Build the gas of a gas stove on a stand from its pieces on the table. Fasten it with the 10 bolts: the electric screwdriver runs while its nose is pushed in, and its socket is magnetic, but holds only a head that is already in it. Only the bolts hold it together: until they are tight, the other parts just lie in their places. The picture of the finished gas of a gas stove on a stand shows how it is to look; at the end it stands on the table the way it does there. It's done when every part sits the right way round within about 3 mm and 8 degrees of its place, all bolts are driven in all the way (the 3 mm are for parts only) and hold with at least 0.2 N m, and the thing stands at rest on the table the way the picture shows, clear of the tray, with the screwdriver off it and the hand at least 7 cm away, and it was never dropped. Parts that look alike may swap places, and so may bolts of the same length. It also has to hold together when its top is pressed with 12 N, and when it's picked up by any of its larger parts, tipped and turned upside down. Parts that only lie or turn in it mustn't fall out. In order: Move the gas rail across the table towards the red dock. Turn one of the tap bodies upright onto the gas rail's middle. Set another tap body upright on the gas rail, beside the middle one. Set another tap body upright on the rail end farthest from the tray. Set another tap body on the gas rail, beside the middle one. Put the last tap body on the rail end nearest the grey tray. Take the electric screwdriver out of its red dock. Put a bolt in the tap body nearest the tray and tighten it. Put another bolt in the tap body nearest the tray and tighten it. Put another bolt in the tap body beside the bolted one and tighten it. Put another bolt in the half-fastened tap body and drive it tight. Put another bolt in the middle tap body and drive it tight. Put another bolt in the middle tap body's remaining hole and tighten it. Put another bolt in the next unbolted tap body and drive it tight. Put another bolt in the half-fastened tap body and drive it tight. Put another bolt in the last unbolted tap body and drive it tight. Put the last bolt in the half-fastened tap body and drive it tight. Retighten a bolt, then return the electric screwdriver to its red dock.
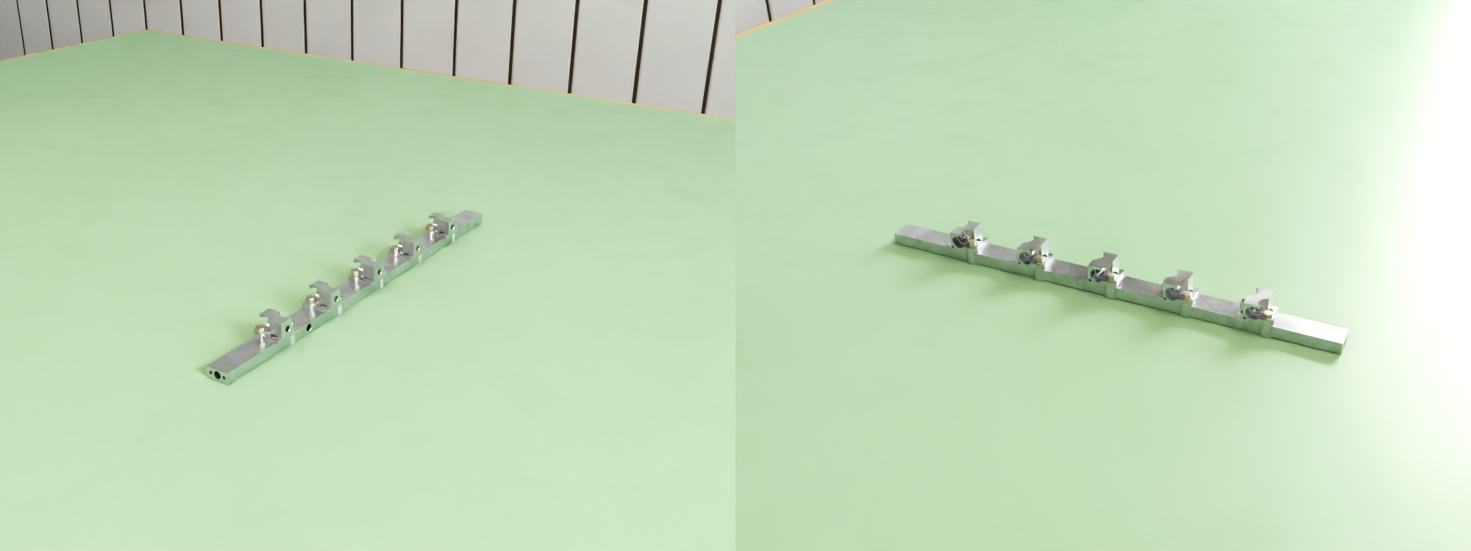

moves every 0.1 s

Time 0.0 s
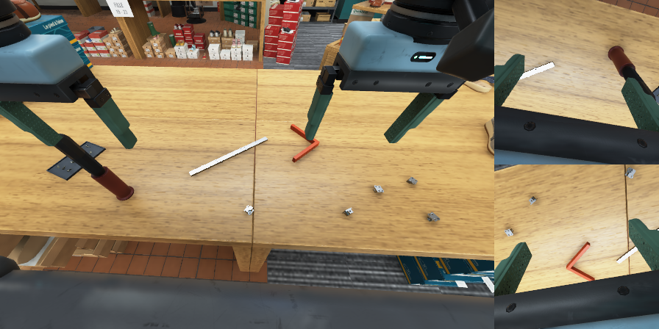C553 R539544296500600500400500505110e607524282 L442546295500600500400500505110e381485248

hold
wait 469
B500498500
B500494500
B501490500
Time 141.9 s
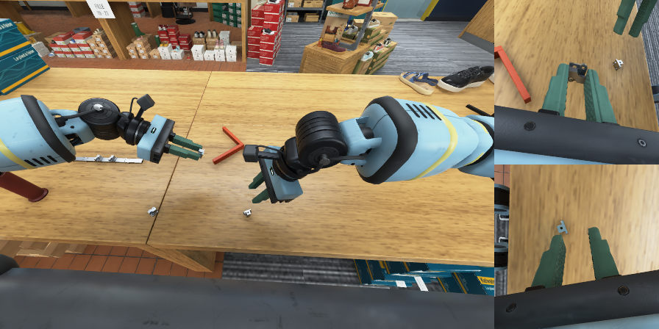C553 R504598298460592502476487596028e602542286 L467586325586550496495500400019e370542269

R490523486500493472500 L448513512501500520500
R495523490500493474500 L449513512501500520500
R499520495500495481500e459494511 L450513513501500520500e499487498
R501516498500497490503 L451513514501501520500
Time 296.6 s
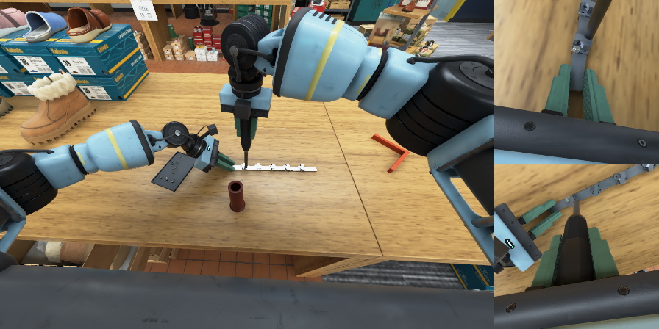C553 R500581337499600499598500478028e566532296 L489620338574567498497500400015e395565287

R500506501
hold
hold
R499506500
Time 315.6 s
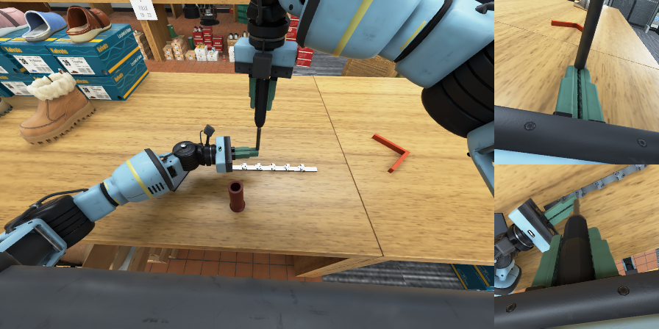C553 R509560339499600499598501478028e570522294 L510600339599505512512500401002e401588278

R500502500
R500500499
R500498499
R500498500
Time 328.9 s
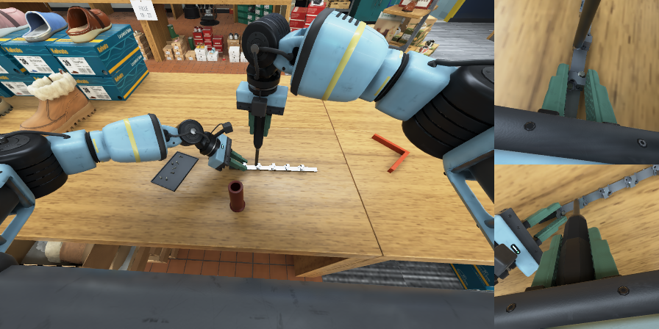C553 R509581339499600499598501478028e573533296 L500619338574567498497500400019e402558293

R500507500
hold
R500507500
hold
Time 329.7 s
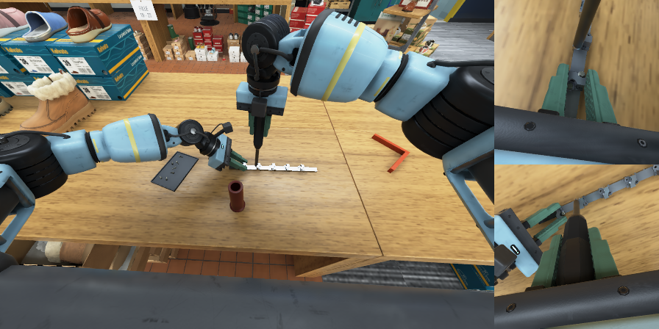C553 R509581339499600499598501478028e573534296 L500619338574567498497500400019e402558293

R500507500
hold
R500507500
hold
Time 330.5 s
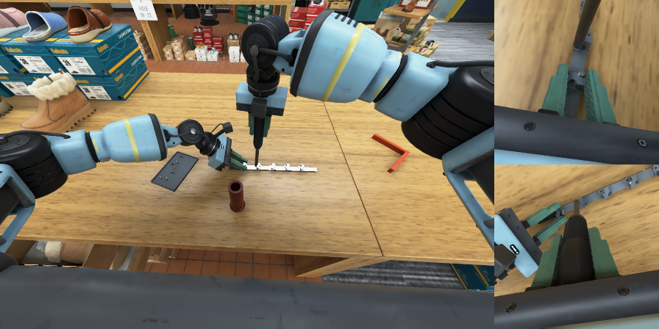C553 R509582339499600499598500478028e573534296 L500619338574567498497500400019e402558293

hold
hold
Re500517501
hold
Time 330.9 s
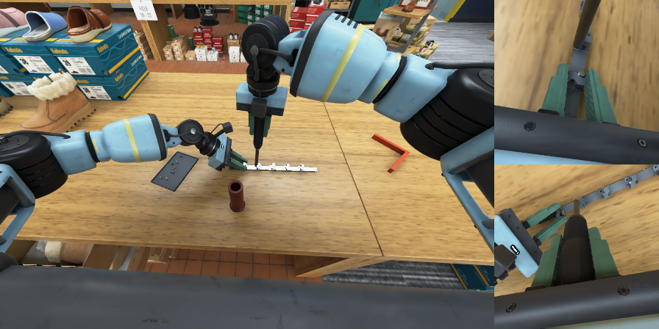C553 R509581339499600499598500478028e573536296 L500618338574567498497500400019e402558293

hold
hold
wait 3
R500502500
R500497500
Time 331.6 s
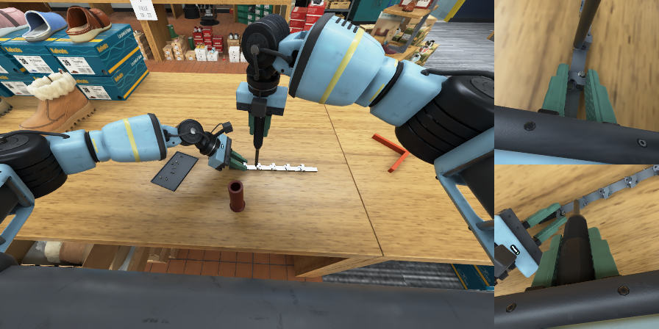C553 R509581339499600499598500478028e572537296 L500618338574567498497500400019e402558293

R500491500
R500486500 L500500500500500500514
R500472500 L500500500500500500513
R500463500 L500500500
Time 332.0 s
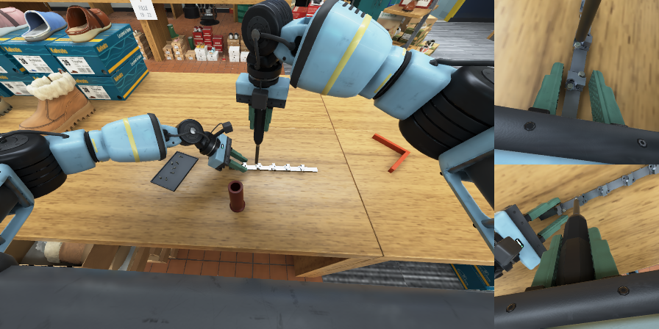C553 R509574339499600499598501478028e572533296 L500618338574567497497500400032e402558293

R502456499e497469497 L498495500
R505454497e499463494 L495487500500500501497
R509463495 L490477500501501506500
R511479492e510482495 L483471499502502511496e493464502
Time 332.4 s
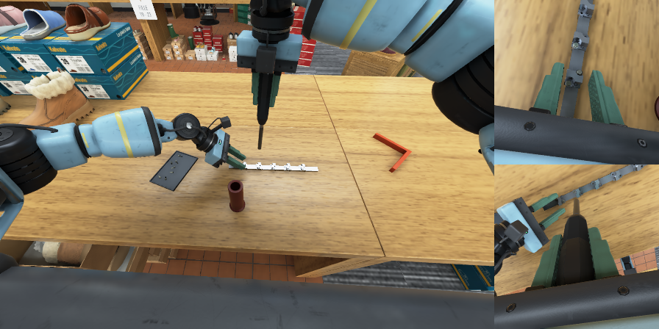C553 R511555337499600499598500478028e572519293 L497612337571570497496500400029e400552293

R508488495 L472471499503502514500
L458485495503503516496
L450496495502503516500
R499499500 L449498497502503516497
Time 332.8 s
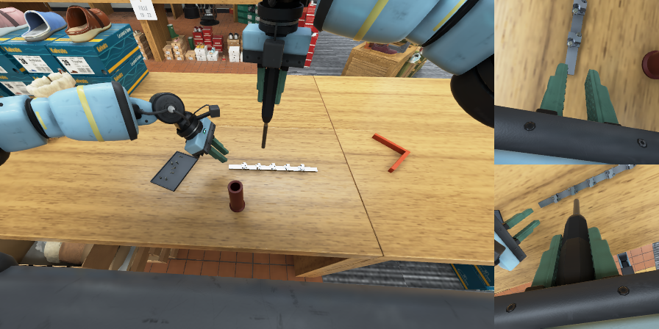C553 R513554336499600499598501478028e574518293 L481605337554584499492503400021e393539290

L449500497502504516500e484482488
L450501496502504515497
L450501496502503515500
L449504495501503515496
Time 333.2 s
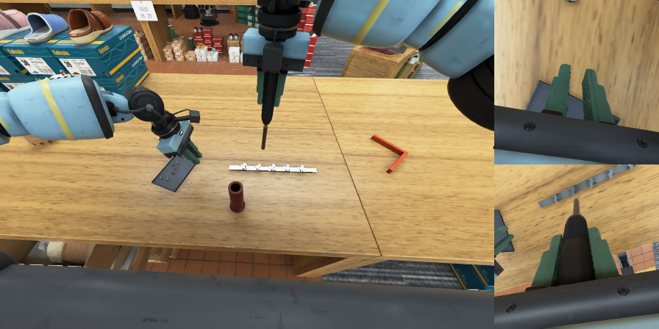C553 R513556337499600499598501478028e575519293 L459607335533594499486504401015e386535285

L450503496501504516500e488489489
L451504496501504517500
L459511497501504516500
L470522497501504515500
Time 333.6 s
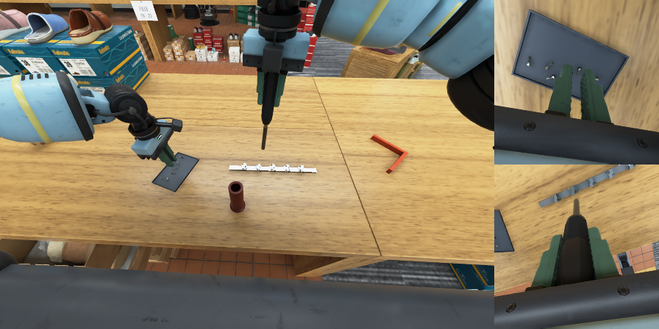C553 R513556337499600499598501478028e575519293 L438610334510599500480502402011e381532281

L483523498500502511500
L494518499500501506503
L499511500
L501505500500500500496
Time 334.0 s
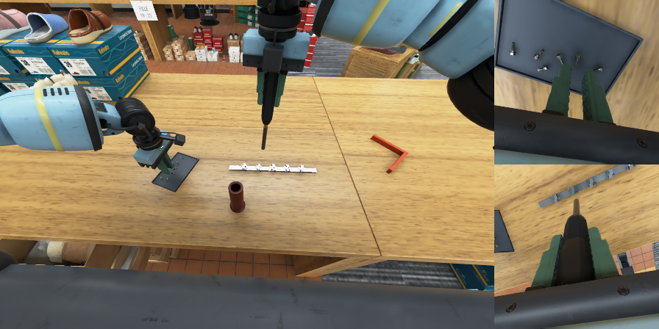C553 R513556337499600499598501478028e575519293 L434618333499600500478499403014e383534283

L500501500500500500500
hold
hold
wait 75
L500501500
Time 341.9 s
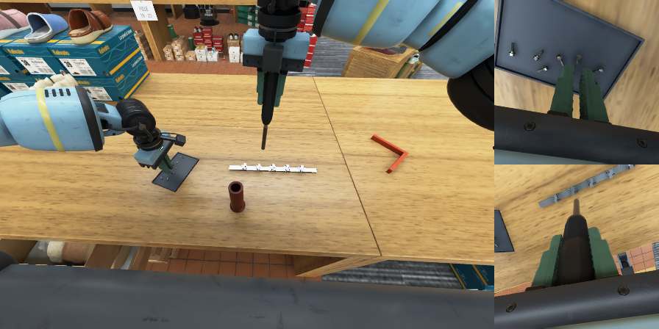C553 R513556337499600499598501478028e575519293 L434618333499600500478499403009e383534283

L500506500
L500512499
L499512499
L499508499
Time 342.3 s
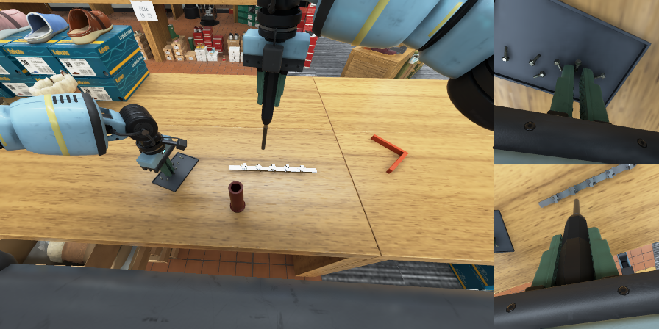C553 R513556337499600499598501478028e575519293 L433622333499600500478499403009e383536284

L500504499
hold
hold
L500500500500500500491
hold
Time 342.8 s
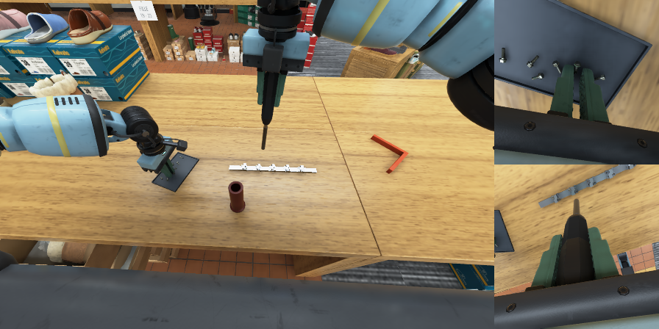C553 R513556337499600499598501478028e575519293 L433623333499600500478500403007e384537284

hold
hold
hold
hold
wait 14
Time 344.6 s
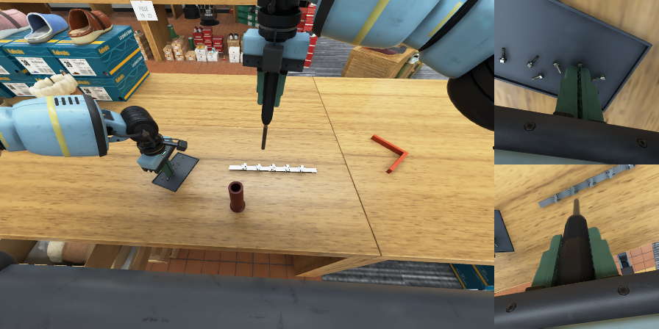C553 R513556337499600499598501478028e575519293 L433623333499600500478499403002e384536284

L500492500500500499500
L502483500501499497500
L508471500501497489500
L515463501501495479500
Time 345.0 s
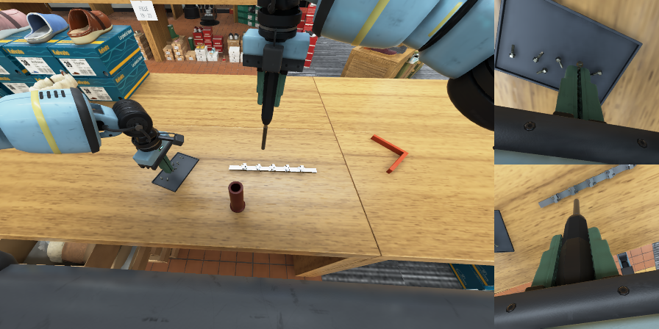C553 R513556337499600499598501478028e575519293 L435616333507600501480502402002e380535281

L530468501501494473500
L547481501501494471500e493508493
L557491502500495471500
R501500500 L559496502499495472500
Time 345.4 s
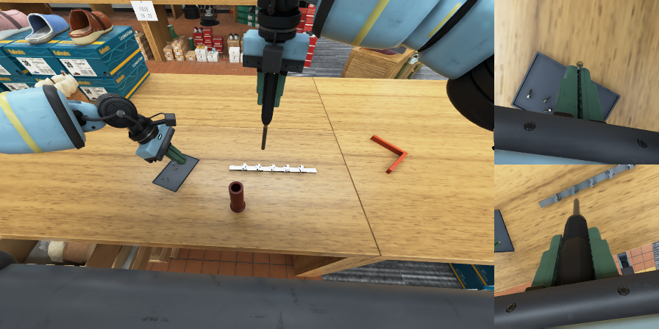C553 R513556337499600499598501478028e575519293 L450607334542591504489509401002e377538277

L558499501499495473500
L557499501499495473500e510527508
L557499502498496473500
L557499503498496474500
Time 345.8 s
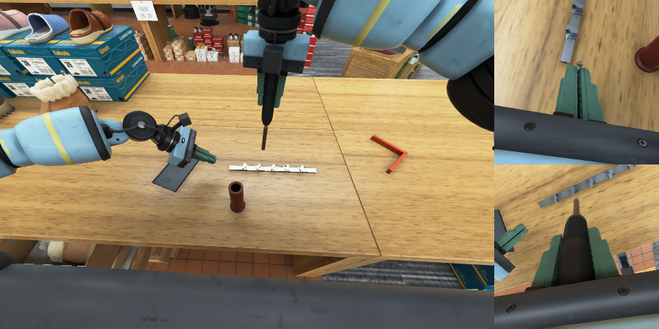C553 R513556337499600499598501478028e575519293 L478605335577564506501508400002e381550281

L556499502498496474500
L555499502498497474500
L552498502498498475500
L547496502497498476500
